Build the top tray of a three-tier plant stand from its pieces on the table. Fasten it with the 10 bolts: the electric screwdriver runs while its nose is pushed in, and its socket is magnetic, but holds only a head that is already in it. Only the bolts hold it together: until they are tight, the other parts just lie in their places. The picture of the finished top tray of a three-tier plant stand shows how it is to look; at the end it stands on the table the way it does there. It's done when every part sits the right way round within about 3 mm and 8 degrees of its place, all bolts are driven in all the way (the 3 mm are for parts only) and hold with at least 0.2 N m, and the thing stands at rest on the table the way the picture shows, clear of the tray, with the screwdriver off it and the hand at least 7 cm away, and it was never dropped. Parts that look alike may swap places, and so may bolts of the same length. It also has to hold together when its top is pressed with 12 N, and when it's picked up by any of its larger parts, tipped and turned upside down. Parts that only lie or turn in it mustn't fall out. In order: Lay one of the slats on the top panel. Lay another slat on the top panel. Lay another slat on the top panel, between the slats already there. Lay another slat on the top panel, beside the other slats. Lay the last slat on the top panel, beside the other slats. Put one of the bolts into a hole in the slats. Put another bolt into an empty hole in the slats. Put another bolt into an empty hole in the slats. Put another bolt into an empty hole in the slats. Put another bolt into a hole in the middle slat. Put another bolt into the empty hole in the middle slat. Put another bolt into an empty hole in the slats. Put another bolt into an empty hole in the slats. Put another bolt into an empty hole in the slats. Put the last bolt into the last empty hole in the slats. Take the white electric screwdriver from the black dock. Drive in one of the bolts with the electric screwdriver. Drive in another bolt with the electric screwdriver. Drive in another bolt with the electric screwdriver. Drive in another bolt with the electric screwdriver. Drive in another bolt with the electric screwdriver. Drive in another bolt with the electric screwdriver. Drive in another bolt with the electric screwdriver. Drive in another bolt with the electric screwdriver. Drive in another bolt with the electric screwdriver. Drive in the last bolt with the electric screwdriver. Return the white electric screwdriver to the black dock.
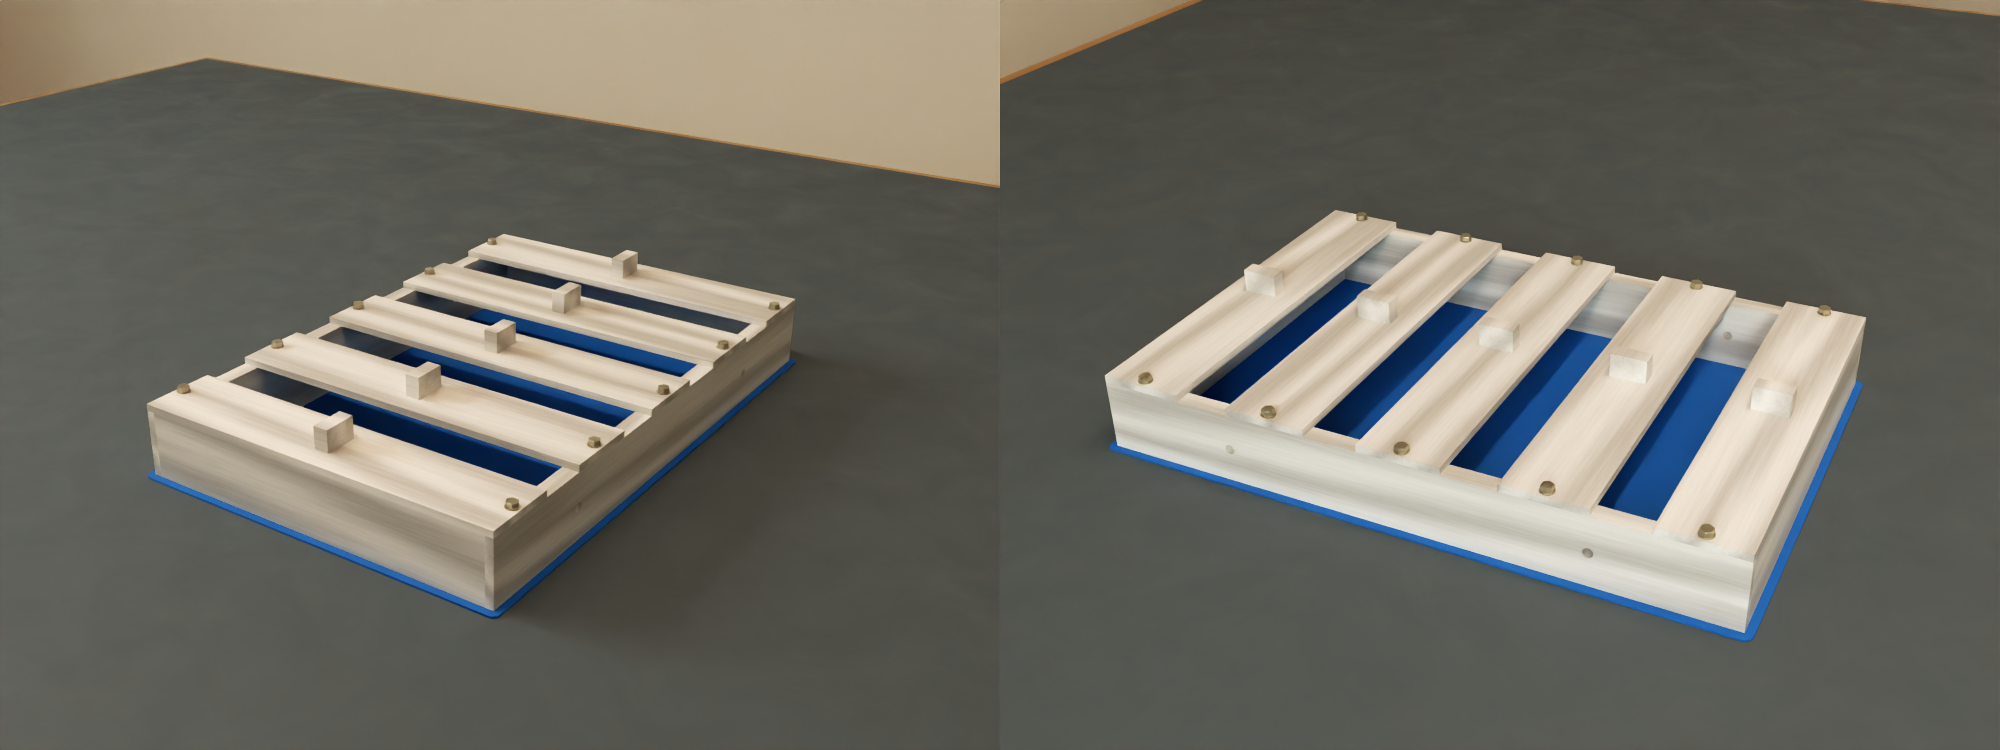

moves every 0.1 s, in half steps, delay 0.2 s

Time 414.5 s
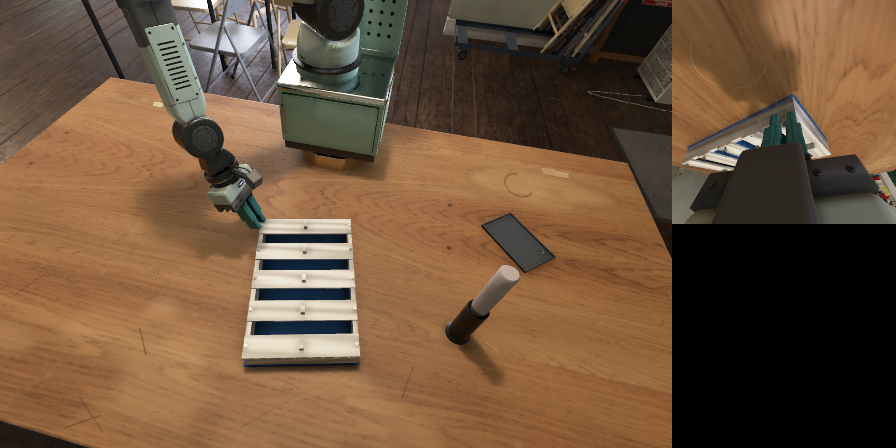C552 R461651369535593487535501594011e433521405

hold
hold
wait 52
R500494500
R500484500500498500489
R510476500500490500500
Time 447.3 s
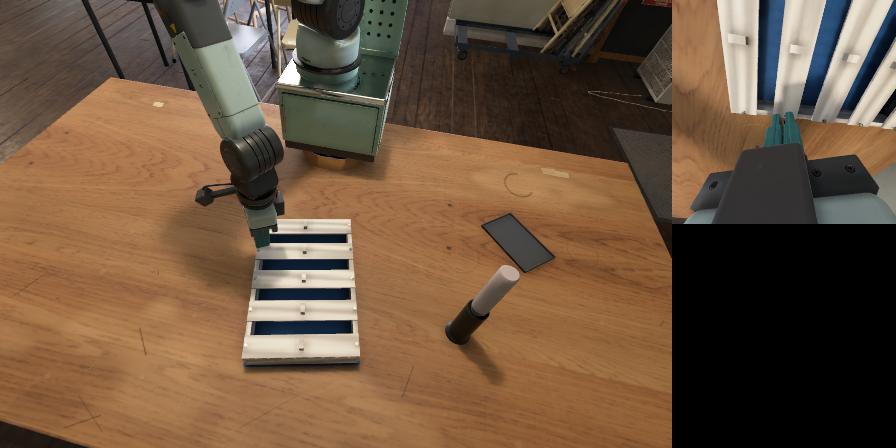C552 R466646352493600497534500406006e448518391

hold
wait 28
R500502500
R500504500
R498508500
R498512498
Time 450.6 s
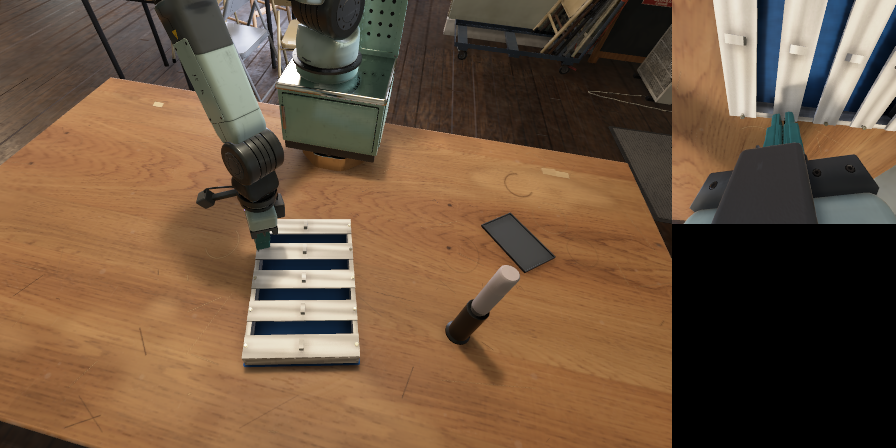C552 R466647352493600497534500406006e448519390

R498514498
R498512500
R498510500
hold
R500504500
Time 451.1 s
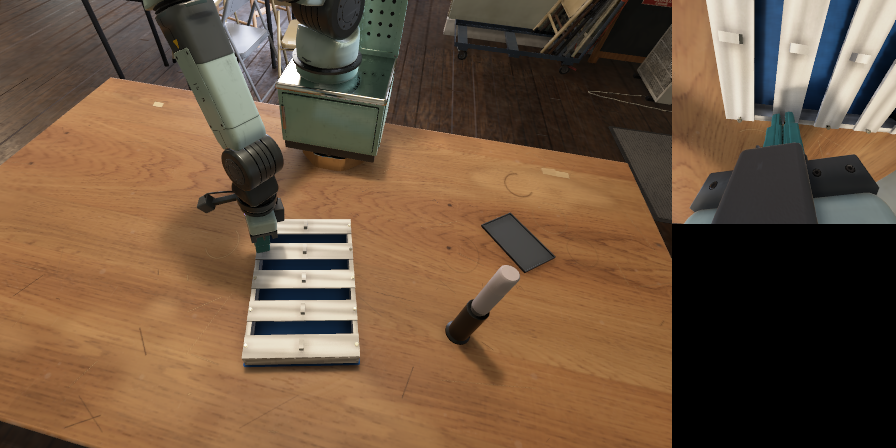C552 R466650352493600497534500406006e448521389

hold
hold
hold
hold
hold
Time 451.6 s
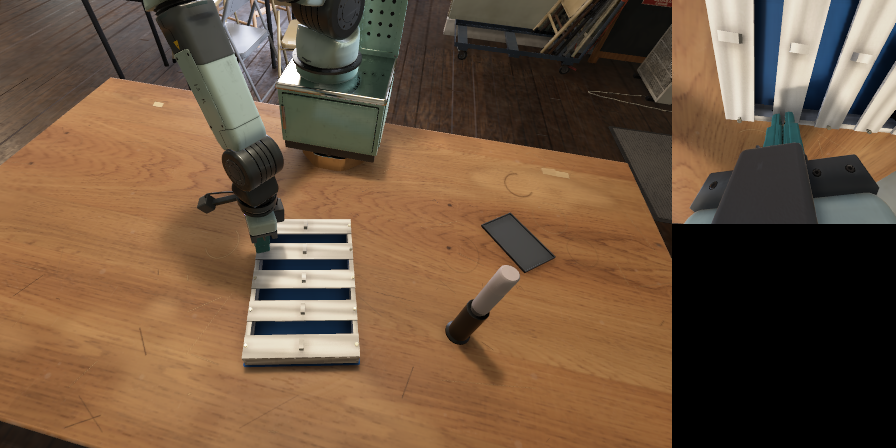C552 R466650352493600497534500406006e448521389

R498502500
hold
R496502498
R496502498
R496502498
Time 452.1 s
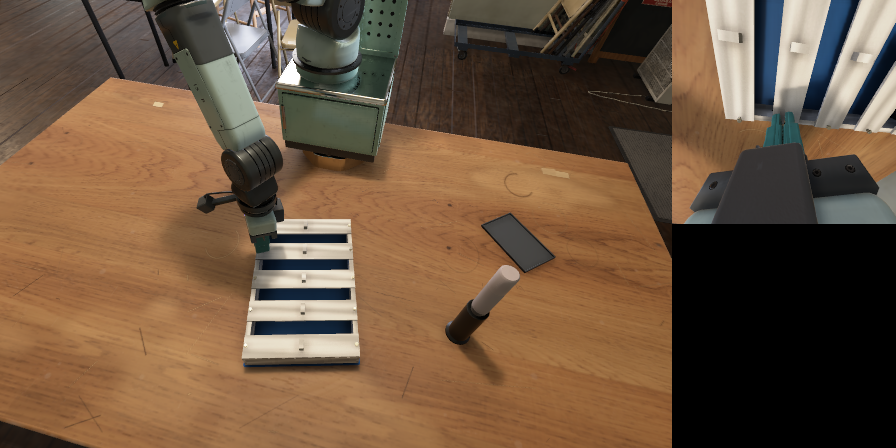C552 R465650352493600497534500406006e448521389

R498502500498500504500e502502498
R498502500496500508500
R500504500496500512500
R500502500496500514500
R502504500496500514500
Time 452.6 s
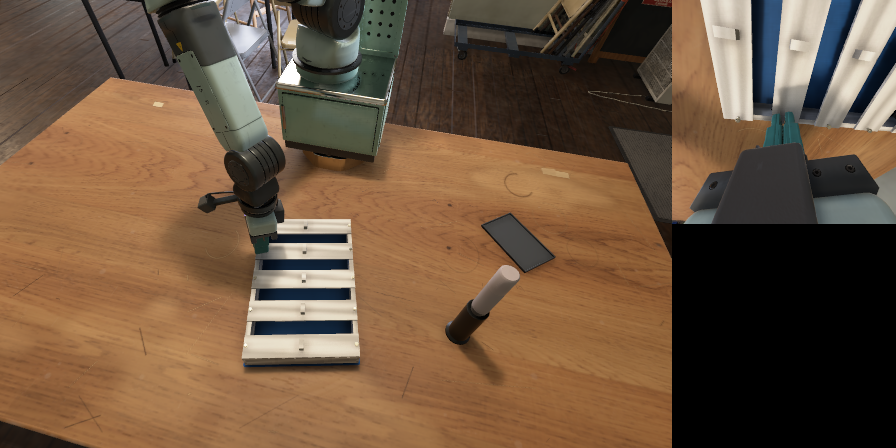C552 R465650352487599495534500406006e450521388

R502504502494500514500
R502504502496500512500
hold
hold
hold
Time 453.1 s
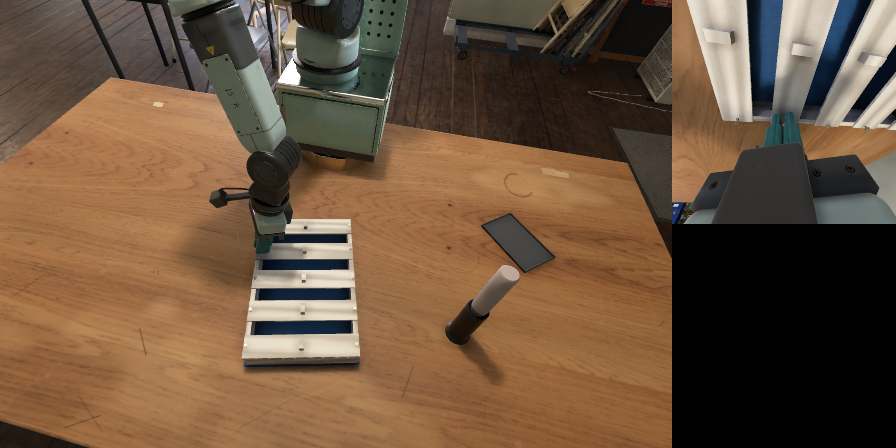C552 R465651352478597492535500406006e457520384

hold
hold
R502502502500500498514
R502502502500500498505
hold
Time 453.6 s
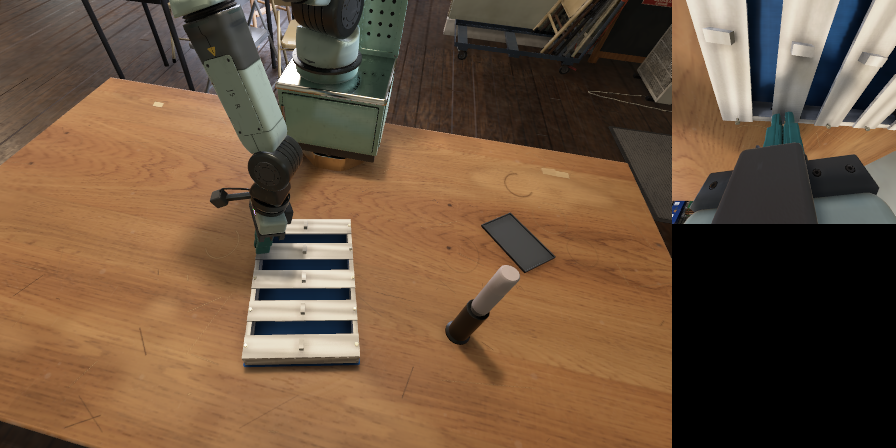C552 R465651352478597491535499406006e457520384

hold
hold
hold
hold
hold
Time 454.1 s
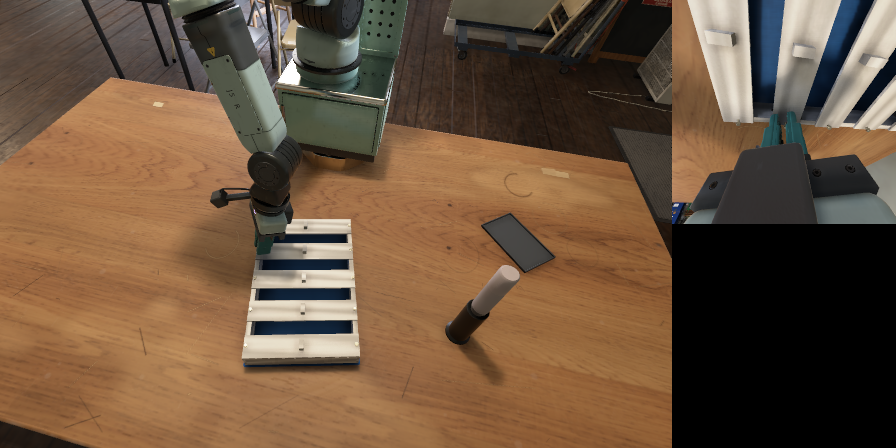C552 R466651352478597492535500406011e457520384

hold
hold
hold
hold
hold
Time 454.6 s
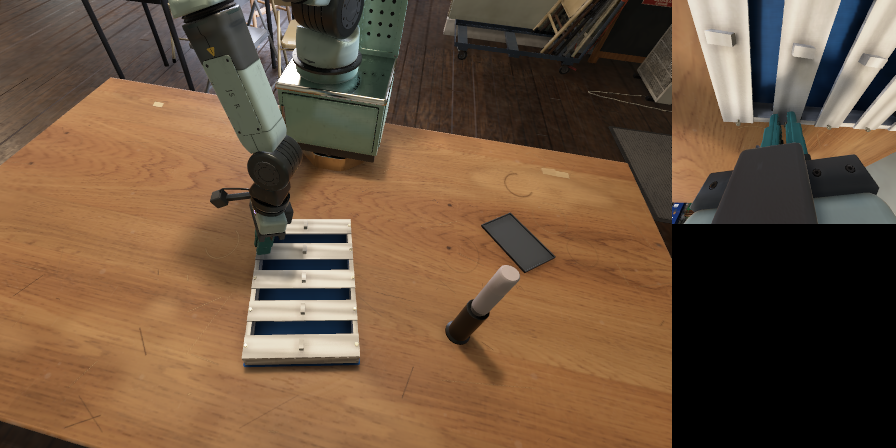C552 R466651352478597492535500406011e457520384

hold
hold
hold
hold
hold
hold
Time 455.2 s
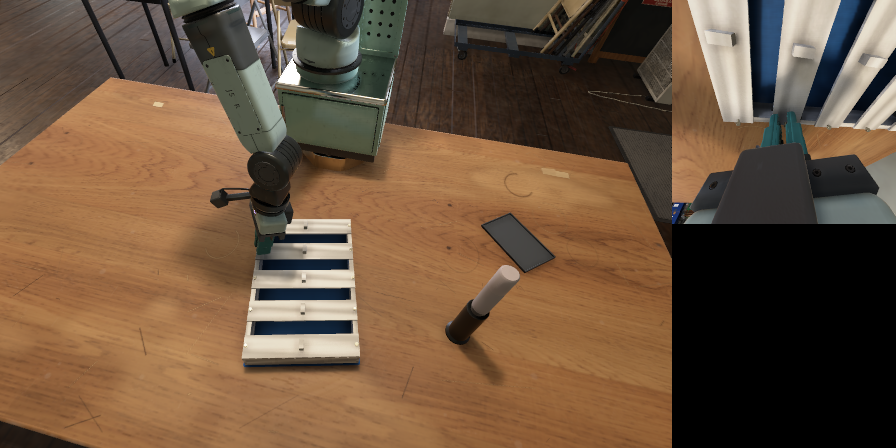C552 R466651352478597492535500406011e457520384

hold
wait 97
R500496500
R500486500
R506472496500500500537
R520458492500502500500
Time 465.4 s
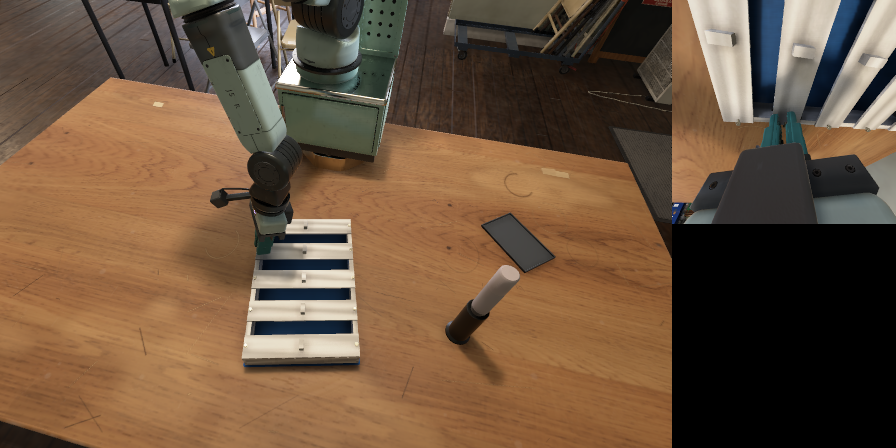C552 R466650352478597492535500406011e457519384

R542446484502504498500
R564440475502506496500
R580438467502508494500
R588438465502508494500
R590438463502508494500
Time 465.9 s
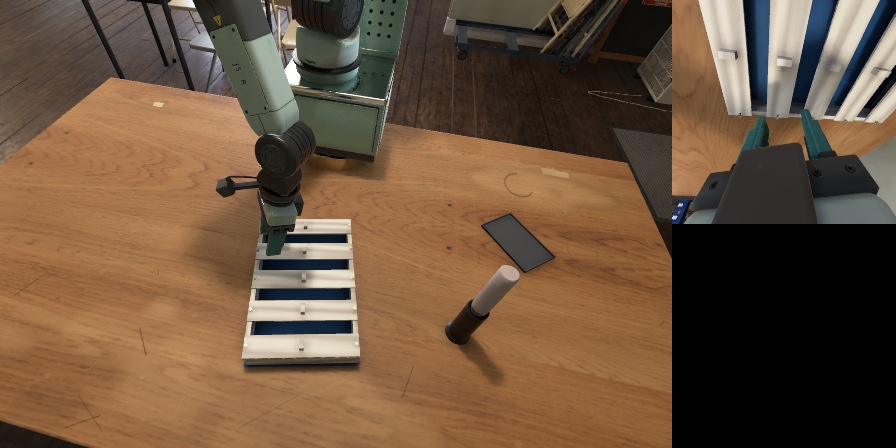C552 R475638348480598493532500405048e463511387

R592438461502508494500
R592440461502508492500
R592442461502508492500
R594444461502508494500e532502486
R596448461502510494500
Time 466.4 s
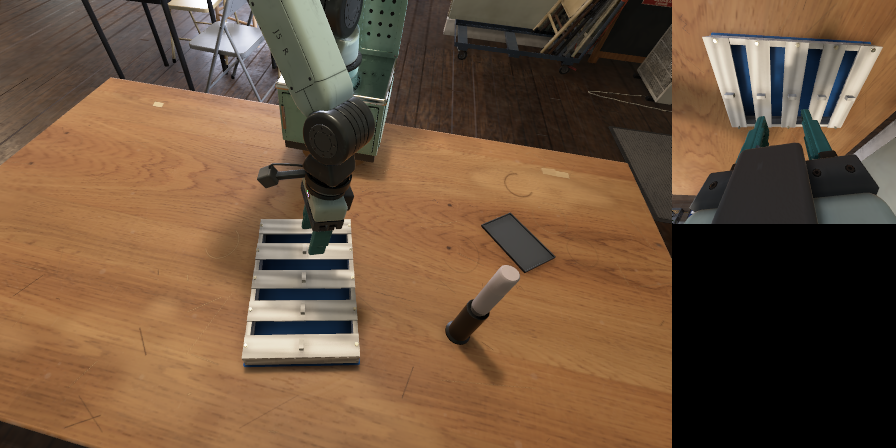C552 R500621338485599496524499403048e472507387

R594454461502510494500
R596456459500508494500
R600458457500508492500
R598460459500510492500
R598462459500510492500e550528470
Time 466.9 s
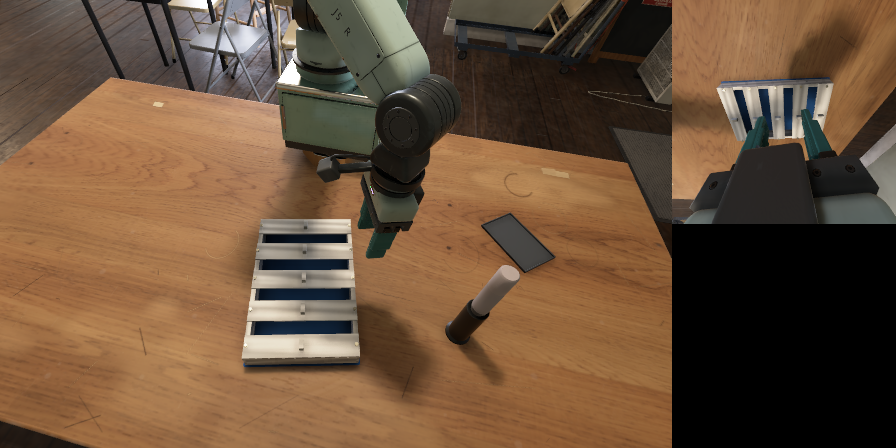C552 R523610329490599498517499401048e483509381

R604466459500510494500
R600470459502510494500
R598472459500508492500
R588476461500508492500
R578478467500506494500
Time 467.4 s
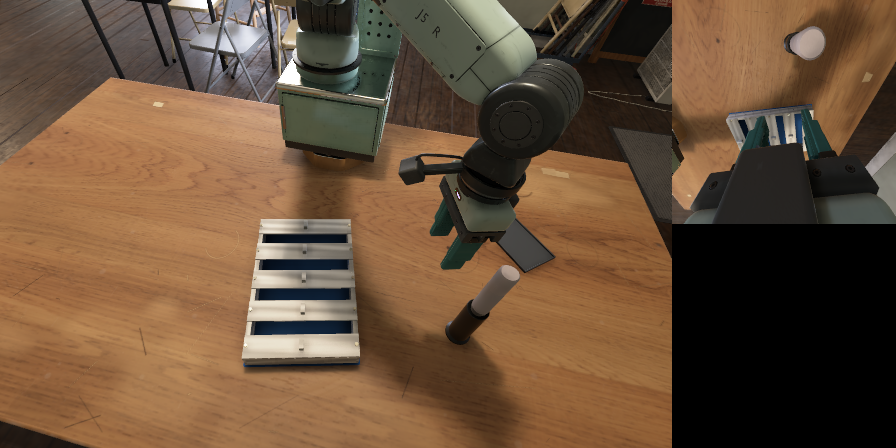C552 R551600318496600500507500400048e498517374

R562484473500506496500
R544492482
R528502488498502498500
R514508494
R504510498
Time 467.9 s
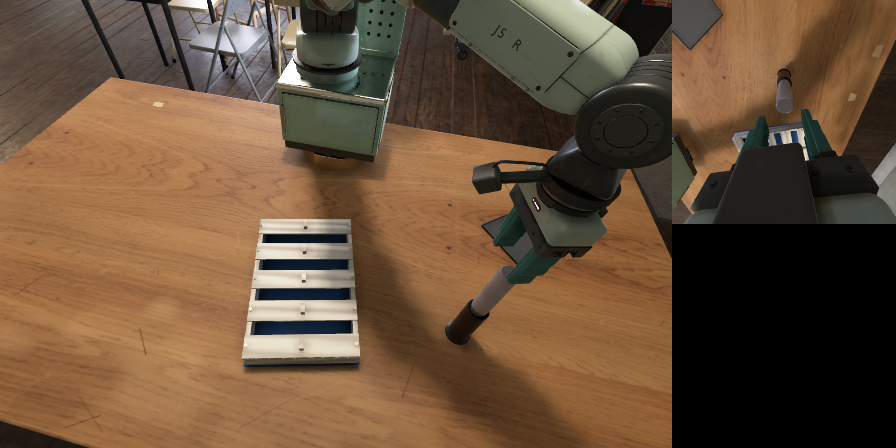C552 R565597312500600500503500400048e510524371

R500508500
hold
hold
hold
hold
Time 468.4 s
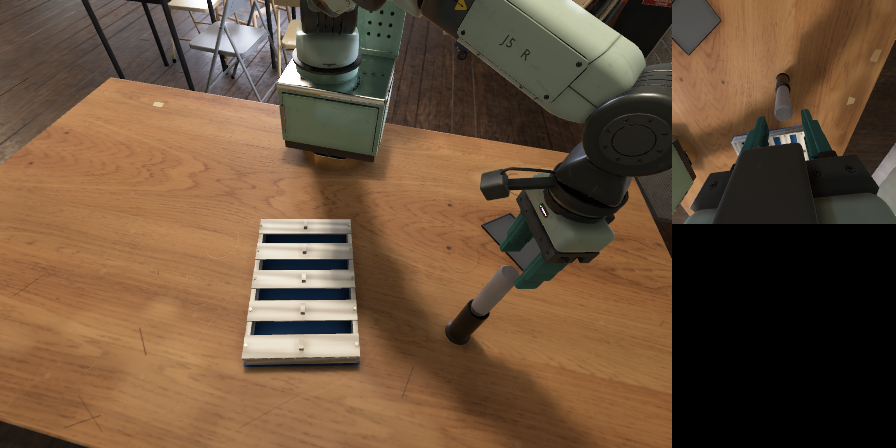C552 R566598312500600499503499400048e511525371

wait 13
R500502500
R500508500
R500520502
R500534502
R500546502
R500558500
R500560500e496530486
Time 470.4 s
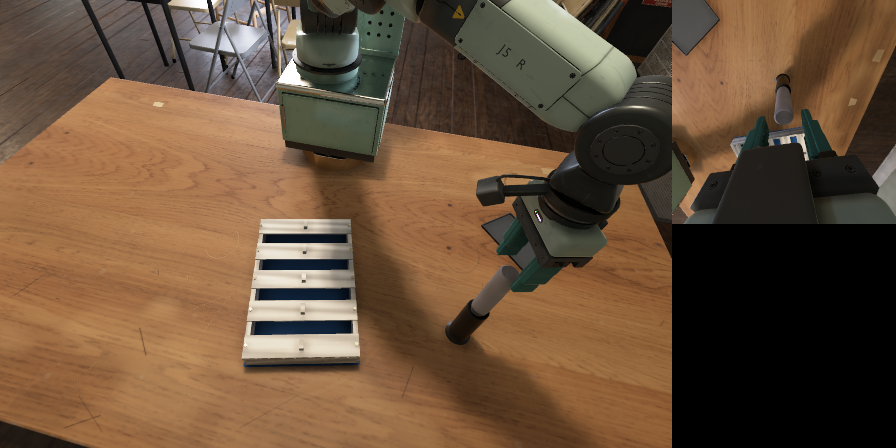C552 R566603312500600499503499400048e511527369

R500560500
R500546500
R500538500
R500528500
R500520500
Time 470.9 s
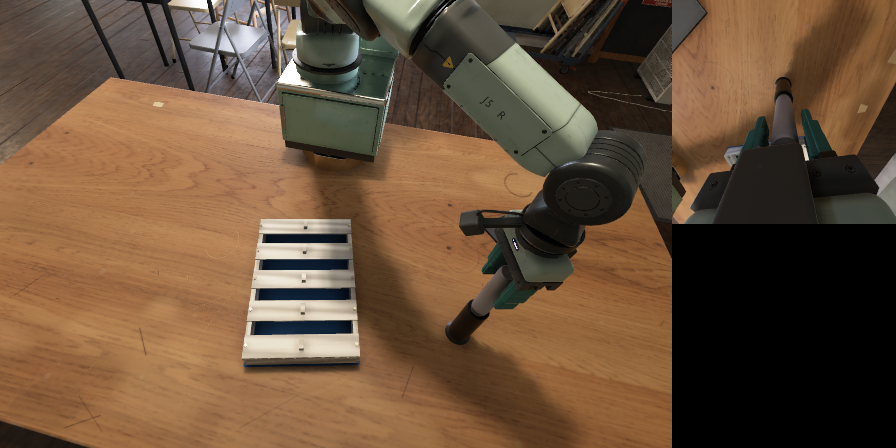C552 R566618312500600499503499400048e511533367

R500512500
hold
hold
R500500500500500500460
R500500500500500500460
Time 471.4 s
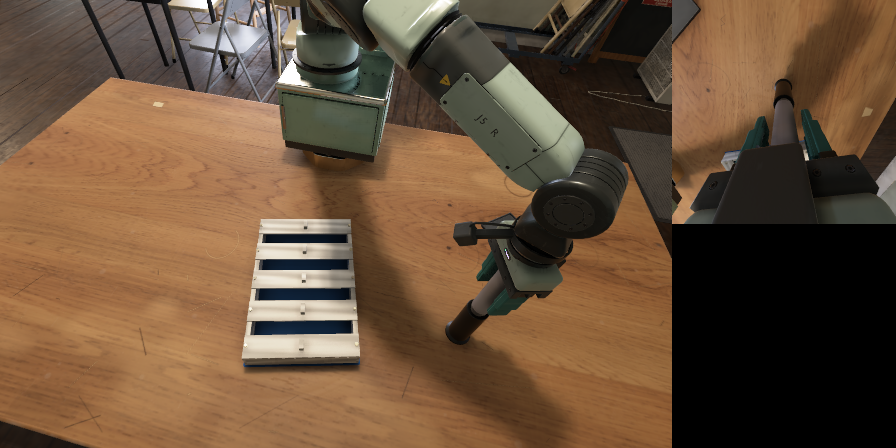C552 R566621312500600499503499400048e511534366

R500500500500500500460
R500500500500500500460
R500500500500500500469
hold
hold
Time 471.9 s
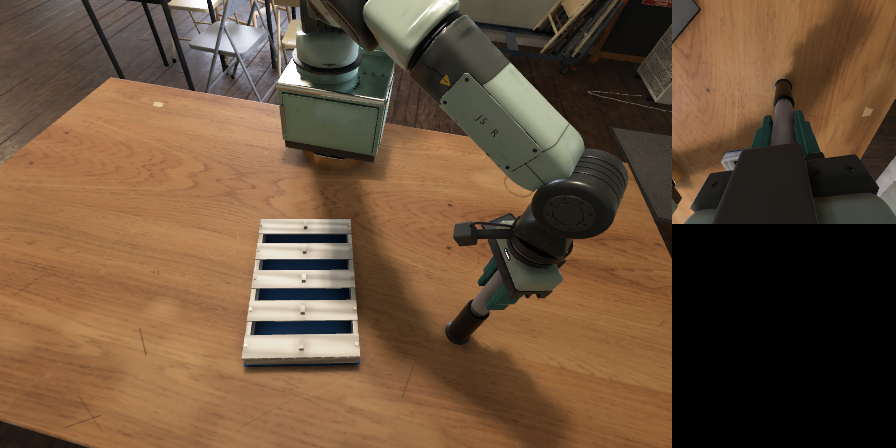C552 R566621312500600499503499400031e511535366

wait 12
R500496500
R500488500
R500470500
R500450500
R500428500
R500412500
R500404500
R500408500
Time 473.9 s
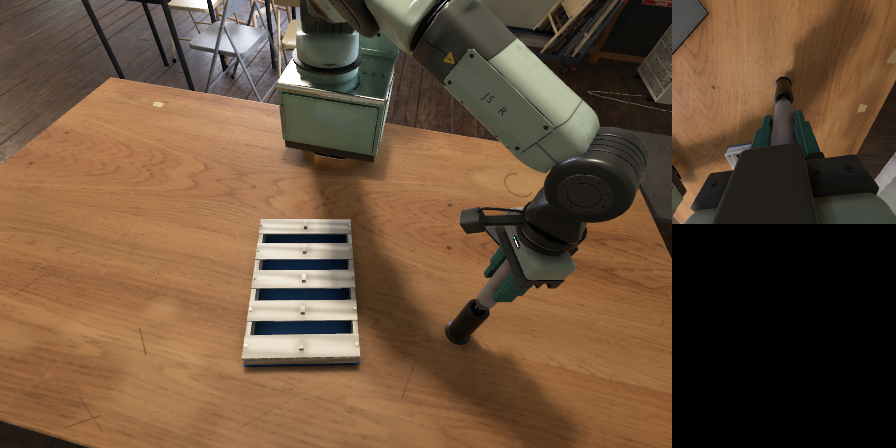C552 R566607312500600499503499400031e510528369

R498420500
R492436500
R476452494e482486506
R454474490
R432490485
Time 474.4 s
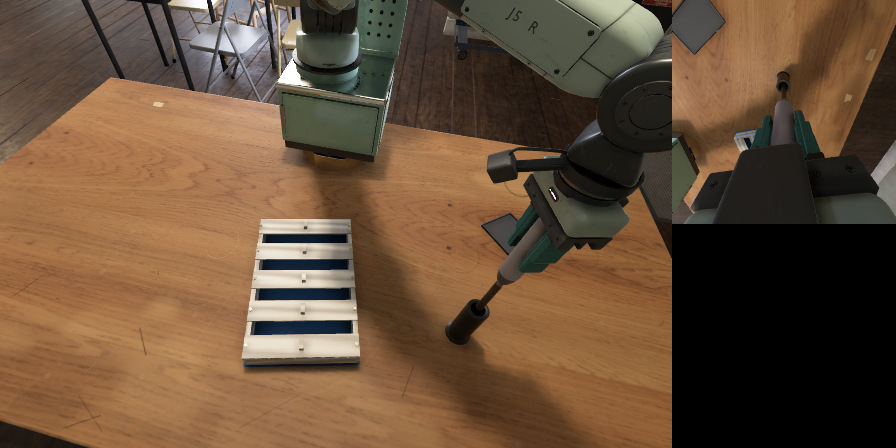C552 R564589312500600499503499400031e509521372

R414506483
R402520481
R398528481
R396528481
R398528481
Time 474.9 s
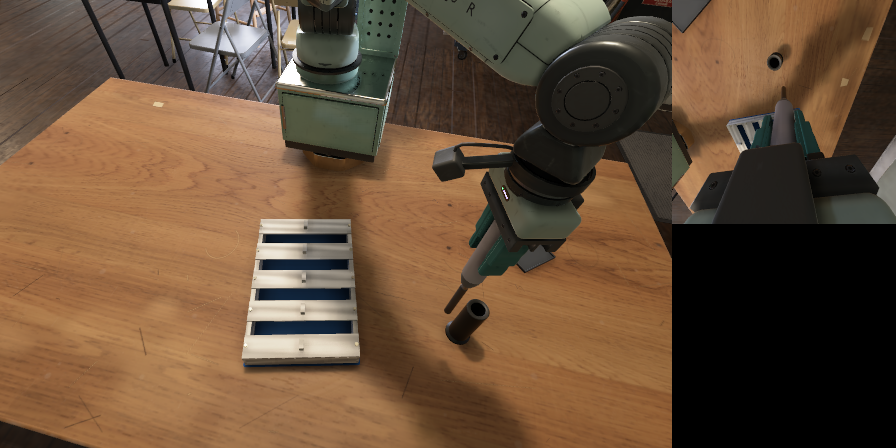C552 R545590308500600499503499400031e495519373

R404528481
R414526483e450516498
R430522487
R450520490
R470518494
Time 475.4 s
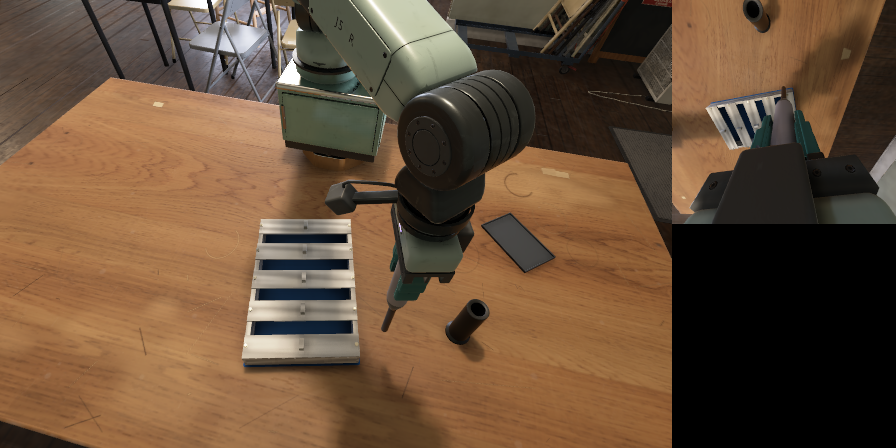C552 R519598303500600500503500400031e482521373

R488516498
R496512500
R500506500
hold
hold
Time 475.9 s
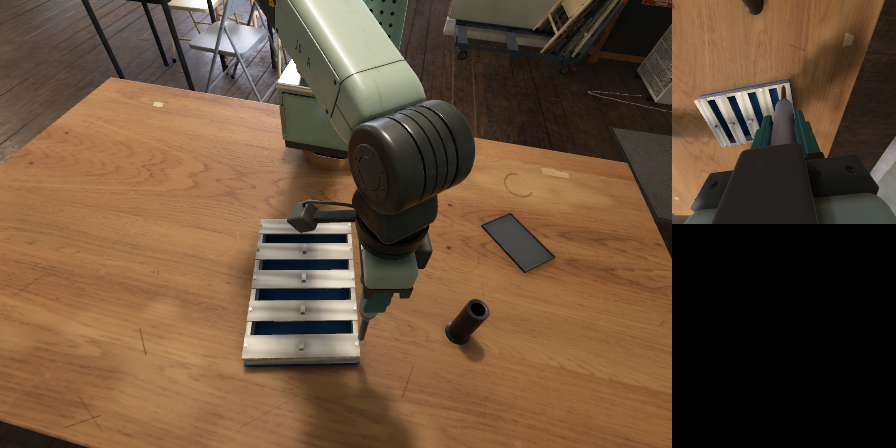C552 R515602302500600499503499400031e480523373

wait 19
R500500500
R500504500
R498512500
R496520500
R494528502
